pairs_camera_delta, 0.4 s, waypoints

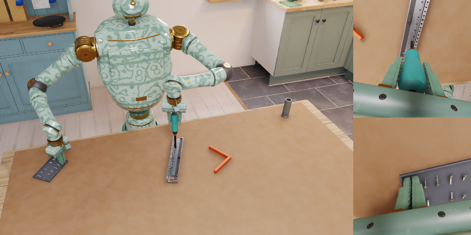R -566 216 1558, 1 80 59, -35 56 -75, 3. L -9 21 1520, 2 80 60, -100 -4 8, 37. Base. Camera 1108, -1 -80 -60

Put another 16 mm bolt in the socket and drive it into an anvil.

R: position x=+0 y=+2 z=+1 grip=-3 | L: position x=+0 y=+4 z=+3 rotation rx=-0.1 ry=-0.1 rz=+0.0 grip=-10 | base forward=+0 left=+0 turn_left=+0.0
